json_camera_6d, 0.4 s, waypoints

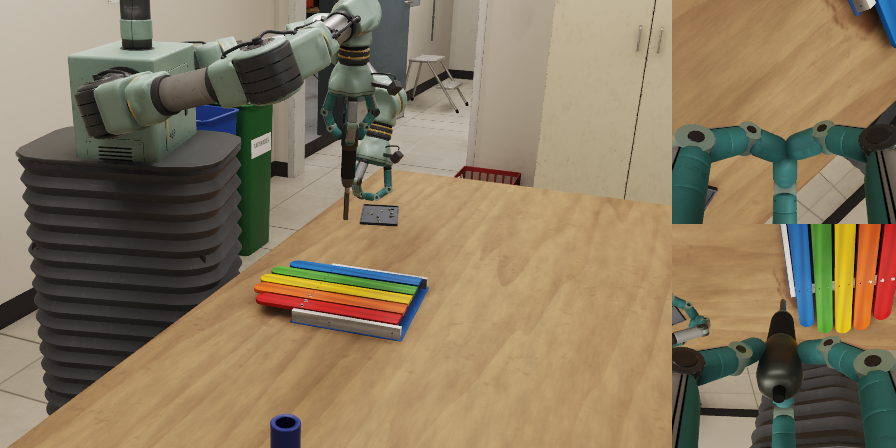R 26 -174 1529, -5 89 45, -84 21 -50, 28, tips 0 -25 144, 18 10 143, -18 10 143. L 62 -52 1789, -23 97 6, -45 -5 -89, 1, tips 0 11 127, 6 -3 126, -7 -3 126. Base. Camera 1421, 2 -94 -34
{"right": {"position": [0.026, -0.174, 1.529], "rotation": [0.537, 0.405, -0.740, -0.842, 0.209, -0.497], "gripper": 0.028, "thumb": [0.000, -0.025, 0.144], "index": [0.018, 0.010, 0.143], "middle": [-0.018, 0.010, 0.143]}, "left": {"position": [0.062, -0.052, 1.789], "rotation": [0.864, 0.232, -0.446, -0.447, -0.054, -0.893], "gripper": 0.001, "thumb": [0.000, 0.011, 0.127], "index": [0.006, -0.003, 0.126], "middle": [-0.007, -0.003, 0.126]}, "base": [0.000, 0.000, 0.000]}

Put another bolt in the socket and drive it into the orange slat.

{"right": {"position": [0.073, -0.218, 1.604], "rotation": [0.205, 0.517, -0.831, -0.977, 0.061, -0.203], "gripper": 0.013, "thumb": [-0.001, -0.009, 0.137], "index": [0.006, 0.004, 0.137], "middle": [-0.001, -0.002, 0.133]}, "left": {"position": [0.088, -0.059, 1.897], "rotation": [0.659, 0.263, -0.704, -0.742, 0.076, -0.666], "gripper": 0.013, "thumb": [0.000, 0.015, 0.133], "index": [0.012, -0.008, 0.132], "middle": [-0.012, -0.007, 0.133]}, "base": [0.000, 0.000, 0.000]}
